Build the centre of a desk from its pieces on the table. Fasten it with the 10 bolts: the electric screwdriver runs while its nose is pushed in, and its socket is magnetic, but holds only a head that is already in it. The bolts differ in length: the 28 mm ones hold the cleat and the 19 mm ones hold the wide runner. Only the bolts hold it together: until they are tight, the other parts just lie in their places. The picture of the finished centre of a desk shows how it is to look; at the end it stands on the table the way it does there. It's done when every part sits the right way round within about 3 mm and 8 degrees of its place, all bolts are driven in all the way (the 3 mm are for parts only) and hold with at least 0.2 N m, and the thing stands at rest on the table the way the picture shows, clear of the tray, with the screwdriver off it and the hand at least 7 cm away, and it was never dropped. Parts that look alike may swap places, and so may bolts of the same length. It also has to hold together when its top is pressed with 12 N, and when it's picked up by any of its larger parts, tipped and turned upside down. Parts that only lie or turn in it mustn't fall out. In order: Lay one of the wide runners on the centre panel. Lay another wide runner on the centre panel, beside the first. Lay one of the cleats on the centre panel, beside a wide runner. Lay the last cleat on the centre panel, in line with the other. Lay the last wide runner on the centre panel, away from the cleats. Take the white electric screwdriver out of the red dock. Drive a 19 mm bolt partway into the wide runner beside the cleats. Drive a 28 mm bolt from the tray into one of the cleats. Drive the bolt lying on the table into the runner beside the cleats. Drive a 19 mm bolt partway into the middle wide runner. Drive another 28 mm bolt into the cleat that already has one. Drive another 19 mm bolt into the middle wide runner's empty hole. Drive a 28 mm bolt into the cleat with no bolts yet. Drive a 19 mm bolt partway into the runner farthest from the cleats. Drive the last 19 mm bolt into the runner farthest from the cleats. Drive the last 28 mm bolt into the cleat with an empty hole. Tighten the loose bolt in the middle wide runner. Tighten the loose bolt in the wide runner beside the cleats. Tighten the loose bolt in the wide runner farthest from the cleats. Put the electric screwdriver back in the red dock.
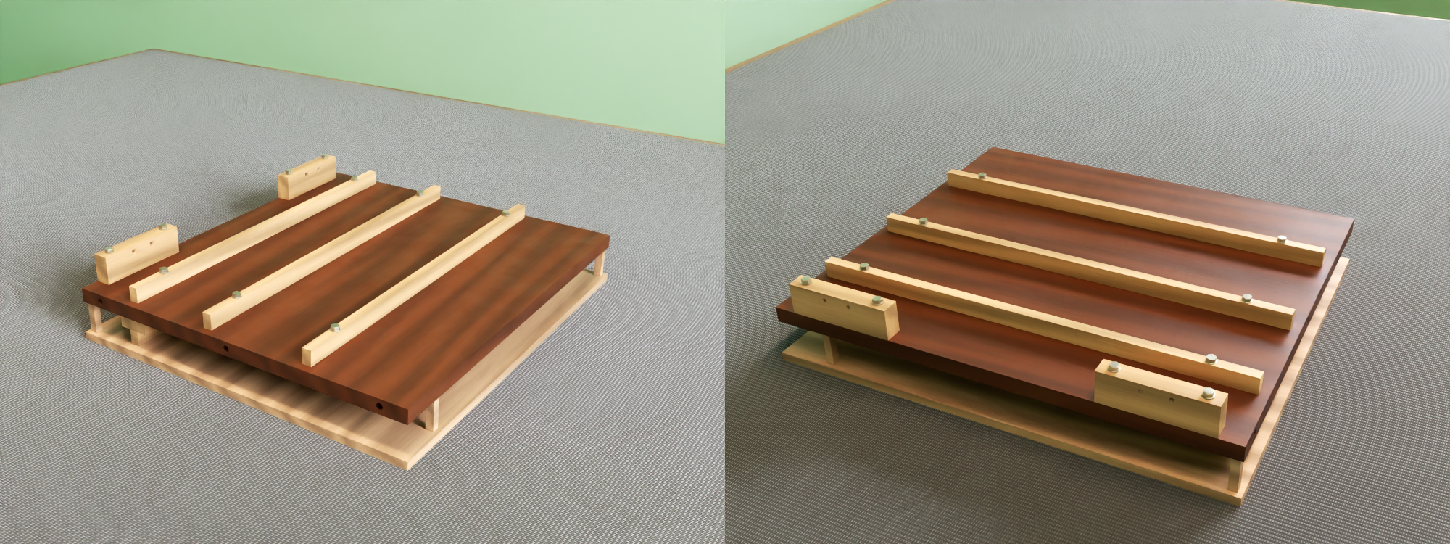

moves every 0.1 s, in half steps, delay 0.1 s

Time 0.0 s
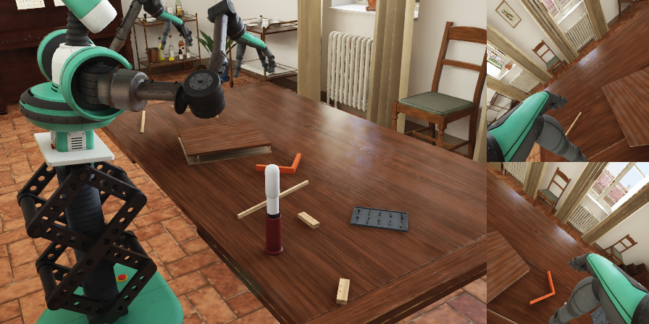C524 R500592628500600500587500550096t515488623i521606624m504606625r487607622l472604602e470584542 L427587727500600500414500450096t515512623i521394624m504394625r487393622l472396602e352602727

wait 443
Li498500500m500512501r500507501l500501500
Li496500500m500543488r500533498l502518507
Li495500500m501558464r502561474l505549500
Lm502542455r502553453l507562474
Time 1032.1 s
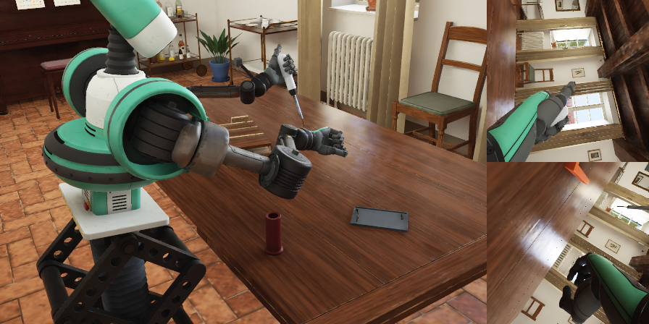C524 R571648585594528481516515598003t518534606i518561608m506543574r490540566l479539560e515615488 L537586660584446497486483402000t569406579i521466576m505472565r489473561l474468568e412605627

R499508478524522517500i500499500 L444506580508482513500e462480512
R500510477524522517500 L443508582508482513500
R502508477524524517500 L441506583508480513500
R502508477524524517500 L439508582508480513500
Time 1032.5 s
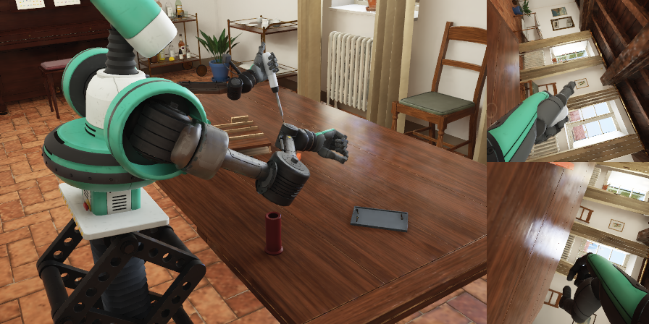C524 R570651580586544472530501595003t518534606i518560608m506544574r490540566l479539560e514618487 L525589678589455506501489401000t569406579i521466576m505472565r489473561l474468568e404602630

R498510476524522517500 L439506582508482513500
R497512473524522517500 L441508581507482515500e479482505
R498508476524522517500 L441508581509480516500
R500508477524522517500 L439504582510480514500
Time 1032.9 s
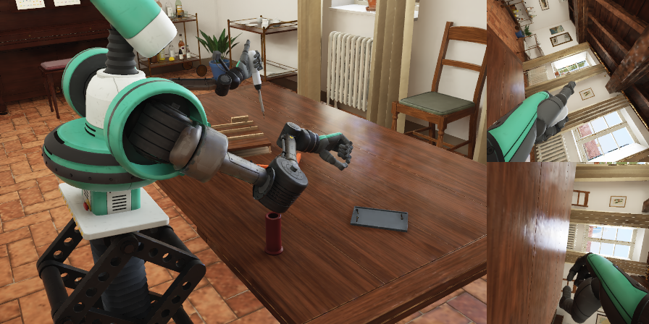C524 R570654575574559468546490588003t518534606i518560608m506544574r490540566l479539560e513621485 L513591696592463516516496401000t569406579i521466576m505472565r489473561l474468568e398599630

R502510475524522517500 L438506580508480513500
R502512475524522517500e500508487 L438506578508480513500
R503510473524524517500 L444508569506482513500
R501510473524522517500 L451510559507484511500
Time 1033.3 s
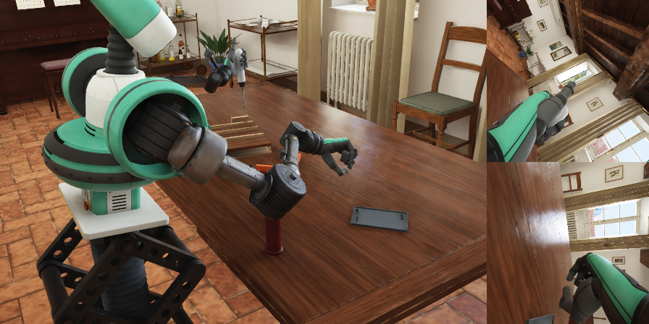C524 R570656570560574469562482577003t518534606i518560608m506544574r490540566l479539560e512624482 L499593713592471527529505405000t569406579i521466576m505472565r489473561l474468568e396598631

R501510473524522517500 L466516541504488508500
R503512473524522517500 L481520525502494505500
R504512476524522517500 L494518511
R502510475523522519500 L501512504499498502500
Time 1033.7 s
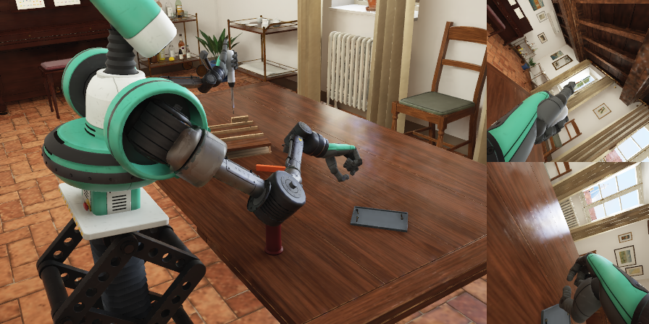C524 R570659565545586475576478562003t518534606i518560608m506544574r490540566l479539560e511627478 L492597723591475533537510408000t569406579i521466576m505472565r489473561l474468568e397599631

R501510475523522519500 L503506499e506496502
R501510475524524517500
R501512475524524517500
R501514473524522517500
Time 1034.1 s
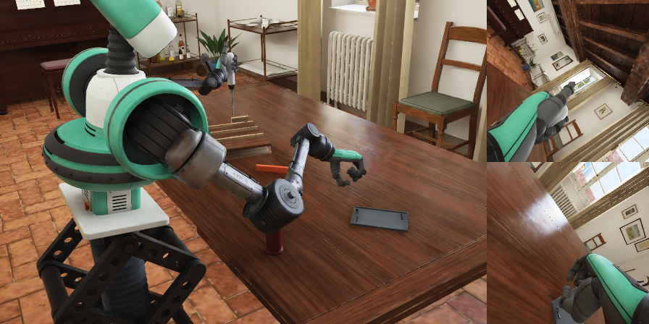C524 R570662560530594484587480544003t518534606i518560608m506544574r490540566l479539560e509629475 L492599724591475534537510408000t569406579i521466576m505472565r489473561l474468568e398599631

R501514473524522517500
R499512472524522517500
R500512470524522517500
R502512471524522517500e492510474
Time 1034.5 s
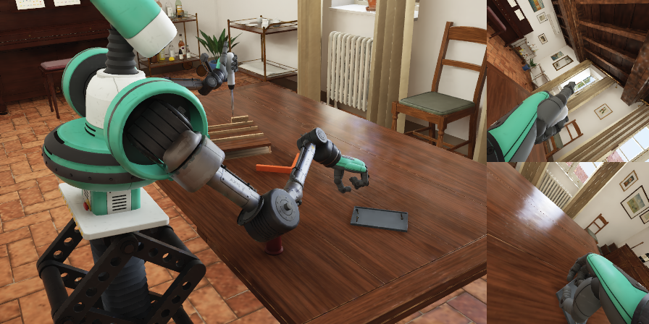C524 R569666555516599498595486526003t518534606i518560608m506544574r490540566l479539560e506633471 L492599724591475534537510408000t569406579i521466576m505472565r489473561l474468568e398599631

R502512471524522517500
R499512472524522517500
R499516474522520516500
R499520478519518513500
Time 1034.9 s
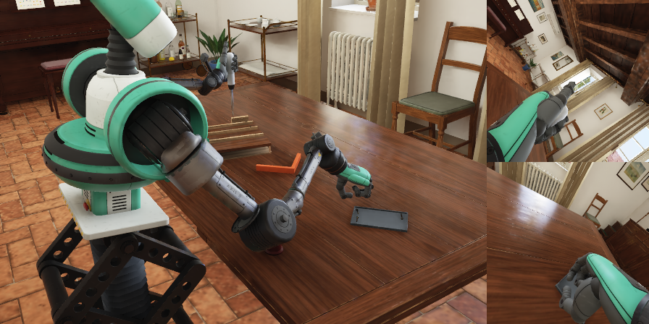C524 R569668550504599514599495509003t518534606i518560608m506544574r490540566l479539560e504635465 L492599724591475534537510408000t569406579i521466576m505472565r489473561l474468568e398599631

R499522485514512509500
R497522490508508507500
R498520493503504503500
R499516497
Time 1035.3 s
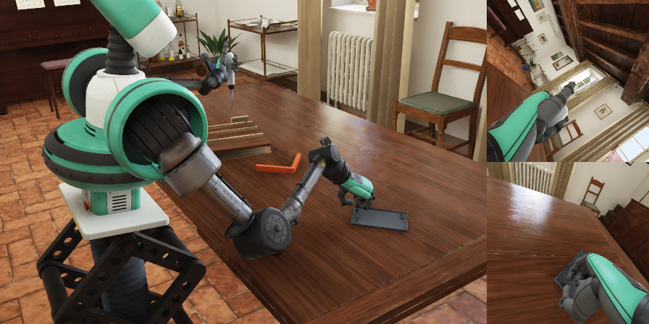C524 R569673547498597524600502499003t518534606i518560608m506544574r490540566l479539560e501638463 L492599724591475534537510408000t569406579i521466576m505472565r489473561l474468568e398599631

hold
R500502500
hold
hold
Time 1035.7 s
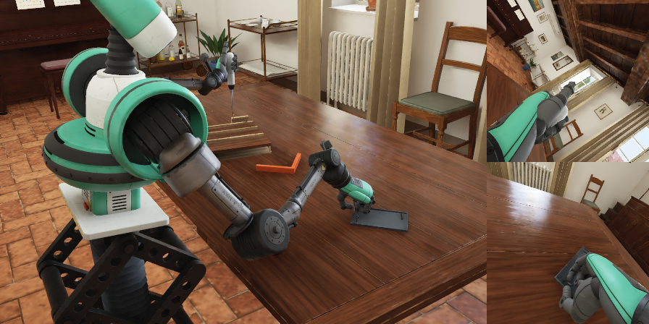C524 R569675547498597524600503498003t518534606i518560608m506544574r490540566l479539560e501638462 L492599724591475534537510408000t569406579i521466576m505472565r489473561l474468568e398599631

hold
hold
hold
hold
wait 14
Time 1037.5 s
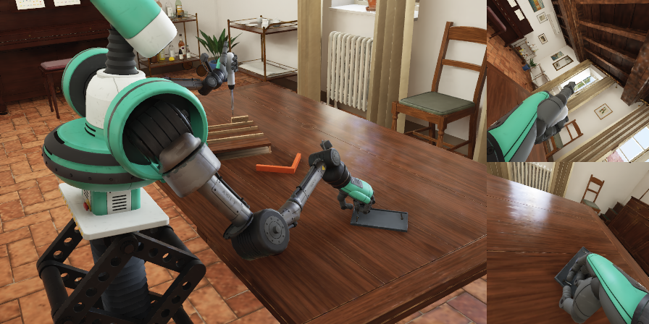C524 R569675547498597524600503498003t518534606i518560608m506544574r490540566l479539560e501638462 L492599724591475534537510408000t569406579i521466576m505472565r489473561l474468568e398599631

hold
hold
hold
hold
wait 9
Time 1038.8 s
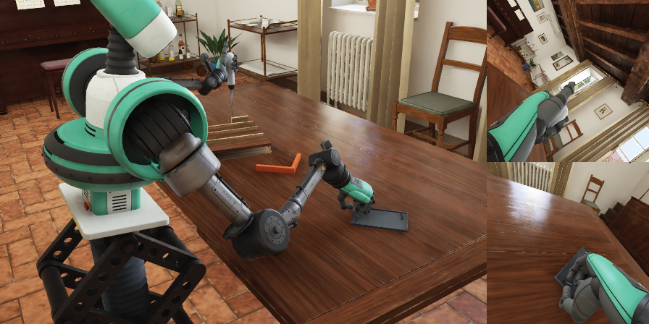C524 R569675547498597524600503498003t518534606i518560608m506544574r490540566l479539560e501638462 L492599724591475534537510408000t569406579i521466576m505472565r489473561l474468568e398599631

hold
hold
hold
hold
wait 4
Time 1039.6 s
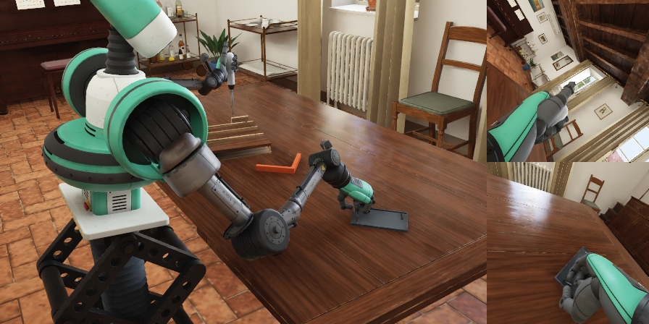C524 R569675547498597524600503498003t518534606i518560608m506544574r490540566l479539560e501638462 L492599724591475534537510408000t569406579i521466576m505472565r489473561l474468568e398599631

hold
hold
L500500500
L501504503
L501506503
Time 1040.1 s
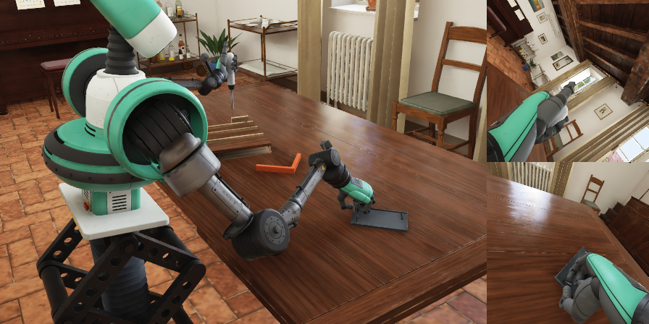C524 R569675547498597524600503498003t518534606i518560608m506544574r490540566l479539560e501638462 L492600724591475534537510408000t569406579i521466576m505472565r489473561l474468568e398599631

L500504500
hold
hold
L500498500
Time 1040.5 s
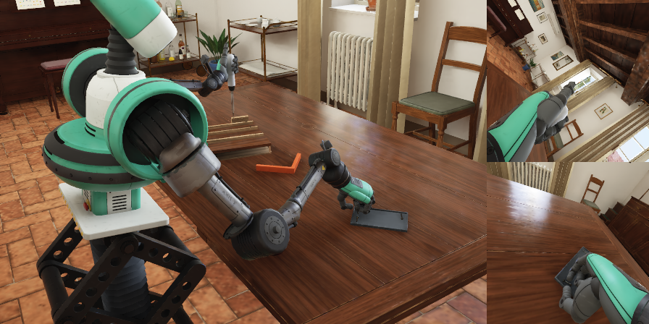C524 R569675547498597524600503498003t518534606i518560608m506544574r490540566l479539560e501638462 L492601724591475534537510408000t569406579i521466576m505472565r489473561l474468568e399599630

hold
hold
hold
hold
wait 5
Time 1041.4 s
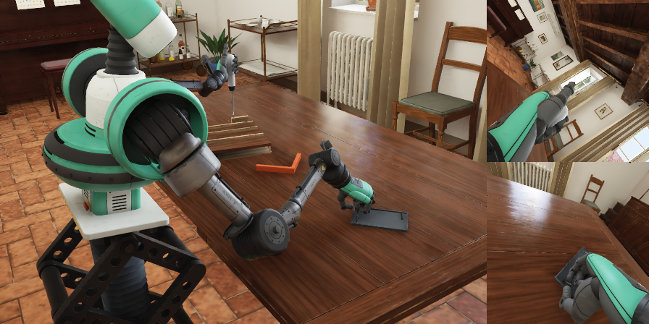C524 R569675547498597524600503498003t518534606i518560608m506544574r490540566l479539560e501638462 L492601724591475534537510408000t569406579i521466576m505472565r489473561l474468568e399600630

hold
hold
hold
hold
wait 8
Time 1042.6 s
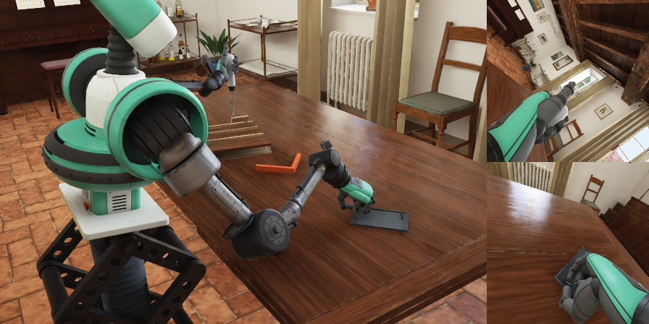C524 R569675547498597524600503498003t518534606i518560608m506544574r490540566l479539560e501638462 L492601724591475534537510408000t569406579i521466576m505472565r489473561l474468568e399600630

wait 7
L499498497
L499500497
L500504500
L502506501
L503508499
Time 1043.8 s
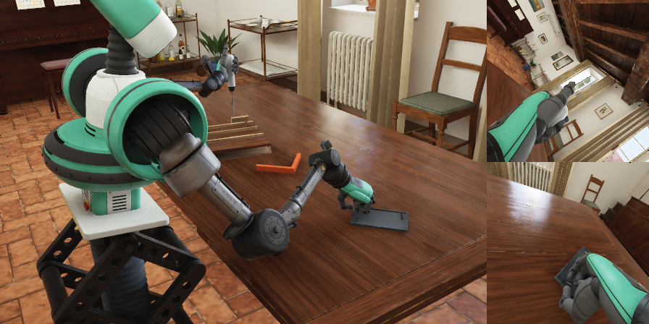C524 R569675547498597524600503498003t518534606i518560608m506544574r490540566l479539560e501638462 L492602724591475534537510408000t569406579i521466576m505472565r489473561l474468568e399600630

L501506498
L500506500
L500508500
L500510500
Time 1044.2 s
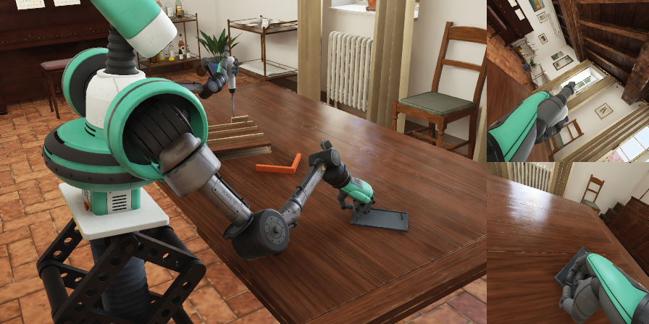C524 R569675547498597524600503498003t518534606i518560608m506544574r490540566l479539560e501638462 L492604724591475534537510408000t569406579i521466576m505472565r489473561l474468568e400601630

L500508500
L501504498
L501502498
hold
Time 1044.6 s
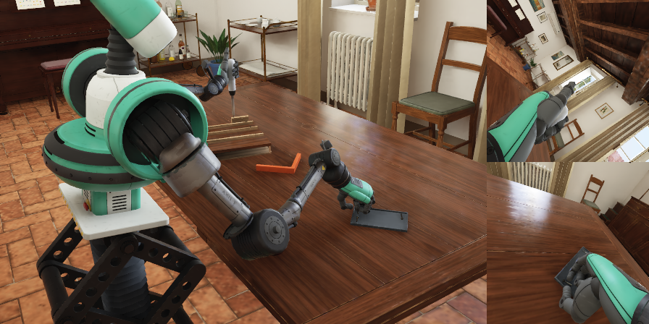C524 R569675547498597524600503498003t518534606i518560608m506544574r490540566l479539560e501638462 L492606724591476534537510408000t569406579i521466576m505472565r489473561l474468568e401602630

L500500500
hold
L498500499
hold
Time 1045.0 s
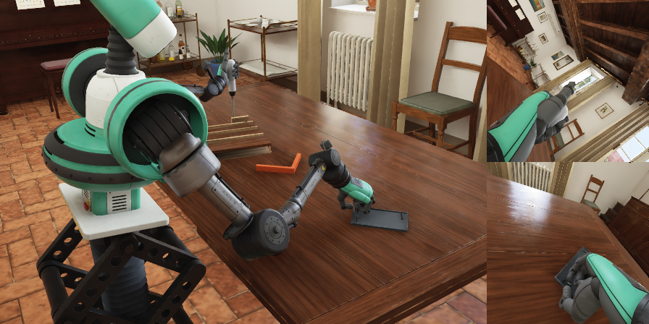C524 R569675547498597524600503498003t518534606i518560608m506544574r490540566l479539560e501638462 L492606724591476534537510408000t569406579i521466576m505472565r489473561l474468568e401602630

hold
hold
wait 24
L500498500
L500494500
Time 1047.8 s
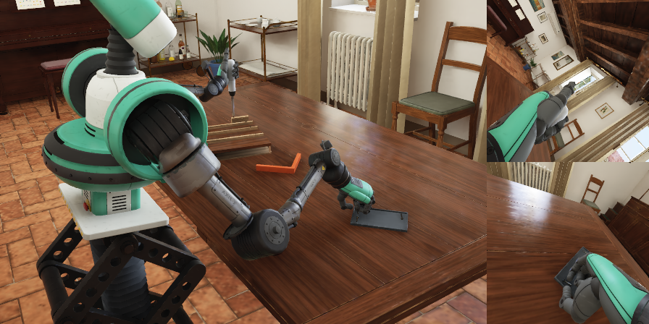C524 R569675546498597524600503498003t518534606i518560608m506544574r490540566l479539560e501638462 L492606724591476534537510408000t569406579i521466576m505472565r489473561l474468568e401602630

L498492499
hold
hold
hold
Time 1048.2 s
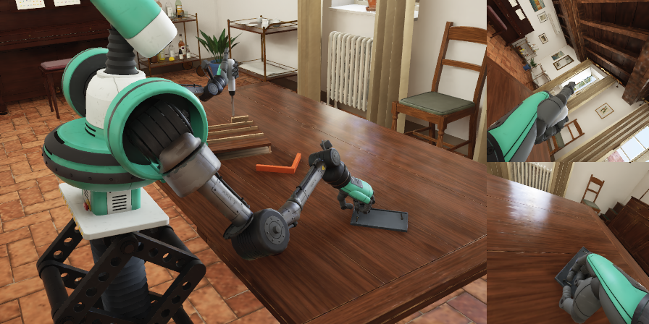C524 R569675547498597524600503498003t518534606i518560608m506544574r490540566l479539560e501638462 L492606724591476534537510408000t569406579i521466576m505472565r489473561l474468568e401601630

L499496497
L499498497
L499500497
L498502499
hold
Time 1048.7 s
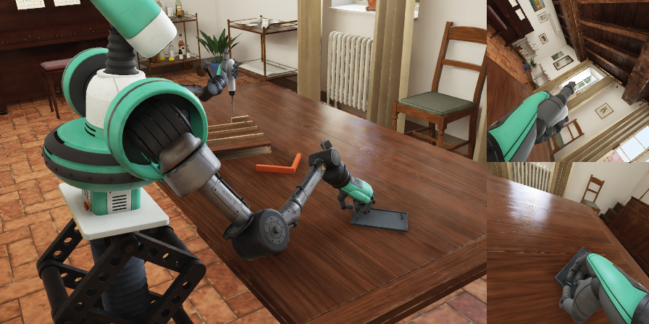C524 R569675547498597524600503498003t518534606i518560608m506544574r490540566l479539560e501638462 L492606724591475534537510408000t569406579i521466576m505472565r489473561l474468568e400602630

hold
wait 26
L502496501
hold
L501498498
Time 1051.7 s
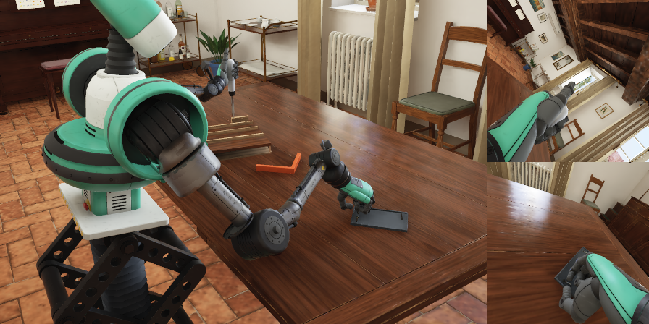C524 R569675547498597524600503498003t518534606i518560608m506544574r490540566l479539560e501638462 L492606724591475534537510408000t569406579i521466576m505472565r489473561l474468568e401602630

hold
L500500500
L500502500
hold
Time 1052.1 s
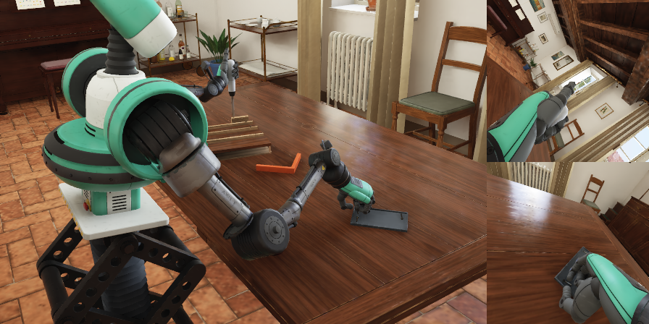C524 R569675547498597524600503498003t518534606i518560608m506544574r490540566l479539560e501638462 L492607724591475534537510408000t569406579i521466576m505472565r489473561l474468568e401602630

L501502498
hold
L500502500
L500498500
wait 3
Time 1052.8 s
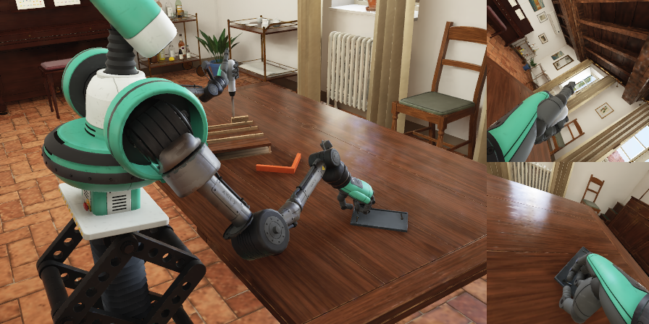C524 R569675547498597524600503498003t518534606i518560608m506544574r490540566l479539560e501638462 L492607724591476534537510408000t569406579i521466576m505472565r489473561l474468568e401602630

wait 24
L498504499
L498506499
L500510500
L500510500
L500510500l499499496
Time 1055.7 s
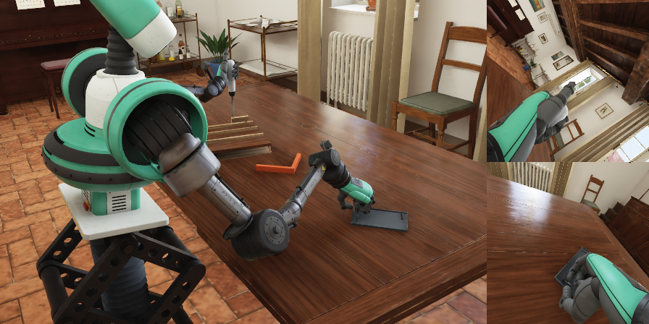C524 R569675546498597524600503498003t518534606i518560608m506544574r490540566l479539560e501638462 L492607724591475534537510408000t569406579i521466576m505472565r489473561l474468568e401602630

L500510500
L500512500
L500512500
hold
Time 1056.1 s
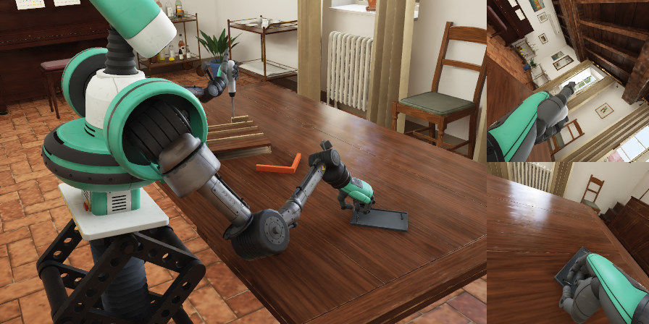C524 R569675546498597524600503498003t518534606i518560608m506544574r490540566l479539560e501638462 L492607724591476534538510408000t569406579i521466576m505472565r489473561l473469568e402602629

hold
hold
hold
Le500536487
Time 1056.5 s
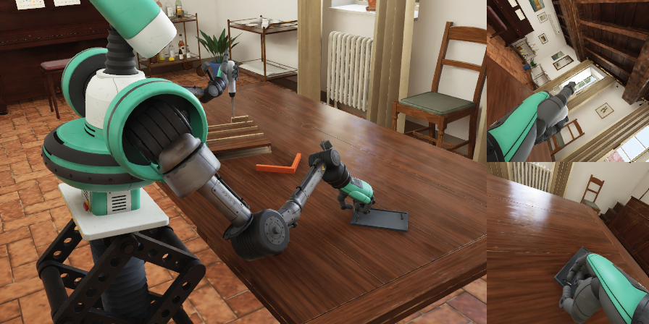C524 R569675546498597524600503498003t518534606i518560608m506544574r490540566l479539560e501638462 L492608724591476534538510408000t569406579i521466576m505472565r489473561l473469568e402602629

L500510500
L496514501i500500494
hold
L500510500
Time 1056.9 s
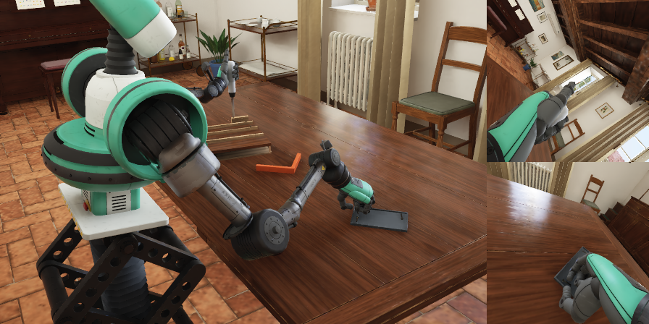C524 R569675546498597524600503498003t518534606i518560608m506544574r490540566l479539560e500638462 L492608724591476534537511408000t569406579i521466576m505472565r489473561l473469568e402607628

hold
L500512500
hold
L500512500
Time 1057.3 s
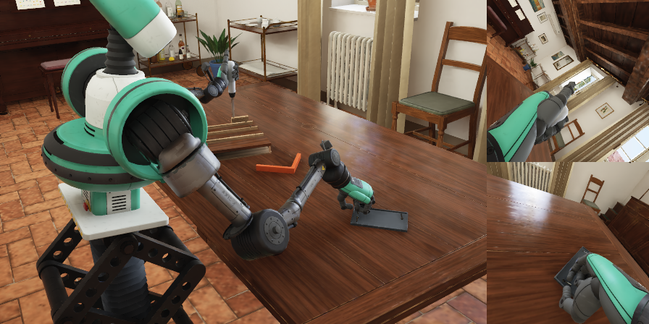C524 R569675546498597524600503498003t518534606i518560608m506544574r490540566l479539560e500638463 L492608724591476534538510408000t569406579i521466576m505472565r489473561l473469568e402607628

L500512500
hold
L500514500
hold
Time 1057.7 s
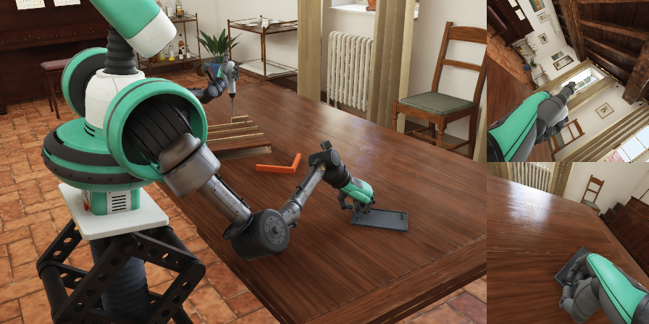C524 R569675546498597524600503498003t518534606i518560608m506544574r490540566l479539560e500638462 L492608724591476534538510408000t569406579i521466576m505472565r489473561l473469568e402607628

hold
hold
hold
hold
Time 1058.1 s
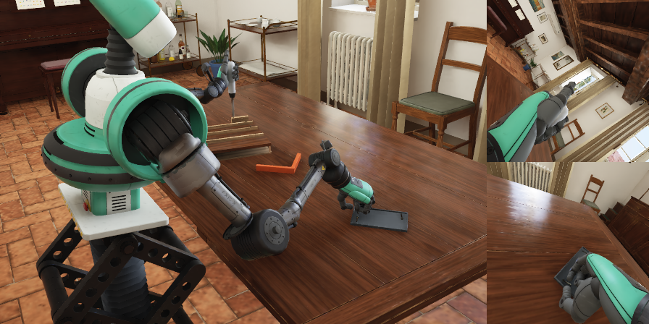C524 R569675546498597524600503498003t518534606i518560608m506544574r490540566l479539560e500638462 L492608724591476534538511408000t569406579i521466576m505472565r489473561l473469568e402607628

L500514500
hold
hold
hold
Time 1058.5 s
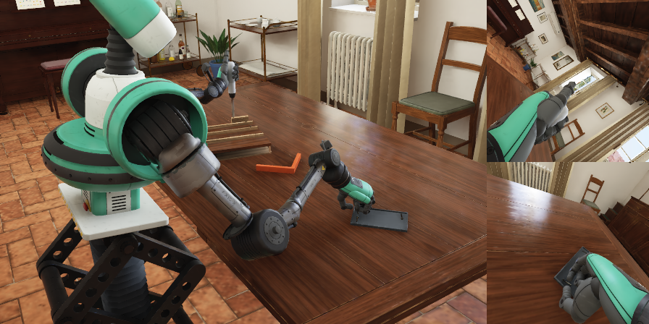C524 R569675546498597524600503498003t518534606i518560608m506544574r490540566l479539560e501638462 L492608724591476534538511408000t569406579i521466576m505472565r489473561l473469568e402607628

hold
hold
hold
hold
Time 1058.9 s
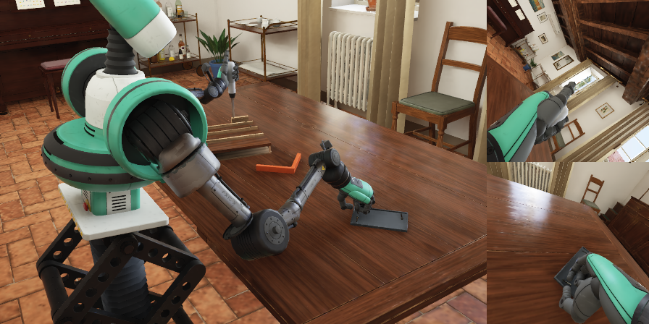C524 R569675546498597524600503498003t518534606i518560608m506544574r490540566l479539560e501638462 L492609724591476534538511408000t569406579i521466576m505472565r489473561l473469568e402607628

L500514500
hold
hold
hold
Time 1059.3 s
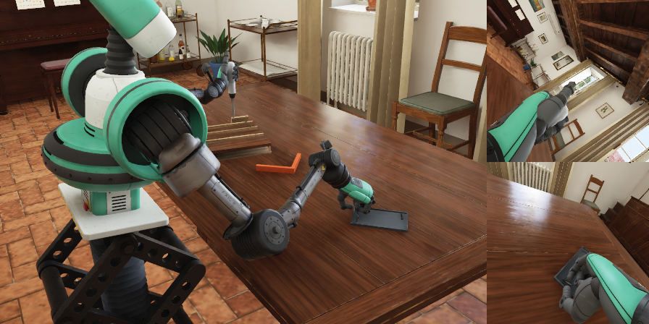C524 R569675546498597524600503498003t518534606i518560608m506544574r490540566l479539560e501638462 L492609724591476534538511408000t569406579i521466576m505472565r489473561l473469568e402607628

hold
hold
hold
L498514499
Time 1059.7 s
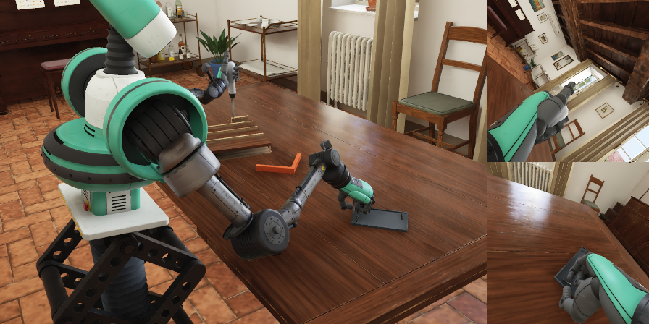C524 R569675546498597524600503498003t518534606i518560608m506544574r490540566l479539560e501638462 L492609724591476534538511408000t569406579i521466576m505472565r489473561l473469568e402607628

hold
hold
hold
hold
